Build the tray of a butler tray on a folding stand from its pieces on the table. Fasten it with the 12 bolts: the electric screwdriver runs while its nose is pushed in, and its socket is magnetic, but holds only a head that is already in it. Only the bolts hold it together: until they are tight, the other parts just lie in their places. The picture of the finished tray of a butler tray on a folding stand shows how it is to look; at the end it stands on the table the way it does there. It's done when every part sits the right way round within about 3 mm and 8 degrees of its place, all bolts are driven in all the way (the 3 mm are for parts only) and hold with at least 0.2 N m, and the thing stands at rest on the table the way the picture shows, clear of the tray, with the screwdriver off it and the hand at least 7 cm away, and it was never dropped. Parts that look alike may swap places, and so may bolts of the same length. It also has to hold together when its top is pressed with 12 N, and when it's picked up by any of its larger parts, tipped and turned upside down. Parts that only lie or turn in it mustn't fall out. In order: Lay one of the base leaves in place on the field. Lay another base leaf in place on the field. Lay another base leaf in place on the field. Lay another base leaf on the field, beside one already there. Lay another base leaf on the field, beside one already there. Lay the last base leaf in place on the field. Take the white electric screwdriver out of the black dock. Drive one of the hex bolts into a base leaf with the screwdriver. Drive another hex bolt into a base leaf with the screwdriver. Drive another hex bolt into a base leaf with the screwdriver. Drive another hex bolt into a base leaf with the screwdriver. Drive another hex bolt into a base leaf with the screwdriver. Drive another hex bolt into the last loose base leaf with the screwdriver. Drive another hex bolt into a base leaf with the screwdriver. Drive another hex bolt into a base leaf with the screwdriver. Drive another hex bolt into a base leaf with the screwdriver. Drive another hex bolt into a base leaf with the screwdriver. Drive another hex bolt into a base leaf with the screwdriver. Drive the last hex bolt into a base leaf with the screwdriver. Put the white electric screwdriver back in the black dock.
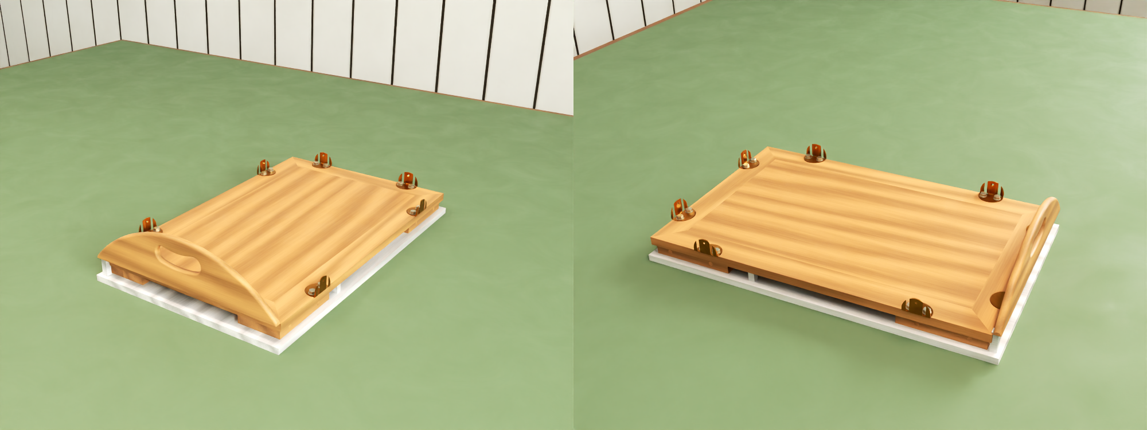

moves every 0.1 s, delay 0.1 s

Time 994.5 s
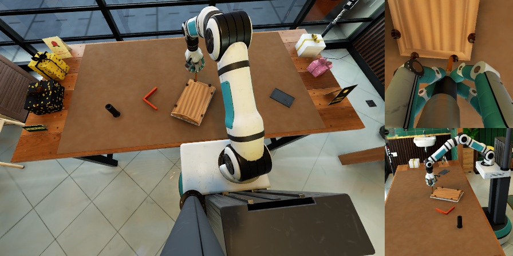C568 R507674421511599498475505597020t500479643i516494641m509512640r490513641l481493643e525563336

R500500500t498519488
R500500500t498519488
Rt498519488
Rt498519489
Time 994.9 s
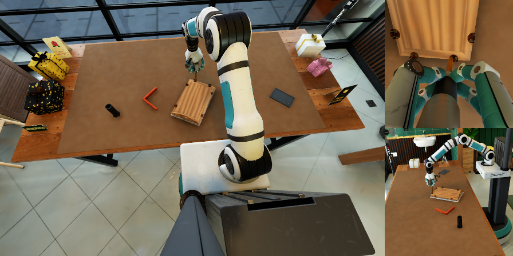C568 R507675422512599498475505597020t500479643i516494641m509512640r490513641l481493643e525563336

R501498499t498519489
Rt498519489
Rt498519488
Rt498519488
Rt498519488
Rt498519488
Rt498519489m490486489
Rt498519489
Rt498519489
Rt498519488
Rt498519488
Rt498519488
R500499497t498519488l528505480
R500499496t498519489
R500499497t498519489
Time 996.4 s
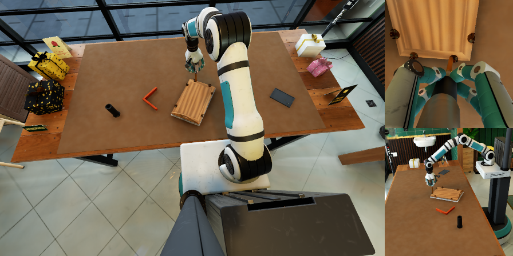C568 R507675421512599498475505597020t500479643i516494641m509512640r490513641l481493643e525563336

R501500498t498519488i480506487
R502500500t498519488
R503499502t498519488
Rt498519488
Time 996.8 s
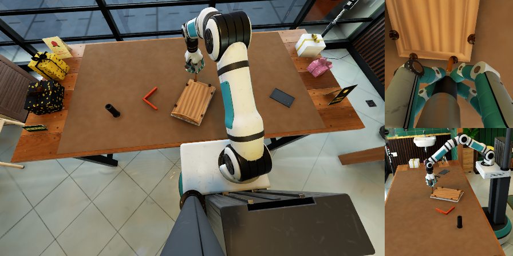C568 R507676421512599498475504597020t500479643i517494641m509512640r490513641l482493643e525564337

R502500499t498519488
R501503498t498519488
R501506499t498519488
R501506499t498519488
